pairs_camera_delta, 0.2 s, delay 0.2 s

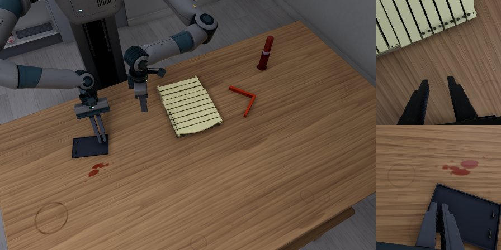R -358 57 1291, 15 88 45, -94 26 -21, 8. L -182 -84 1290, -2 57 82, 13 82 -56, 36. Base. Camera 1133, 2 -57 -82

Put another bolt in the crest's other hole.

R: position x=+1 y=+6 z=+7 rotation rx=-0.3 ry=-0.9 rz=-1.3 grip=+1 | L: position x=+0 y=+0 z=+0 | base forward=+0 left=+0 turn_left=+0.0
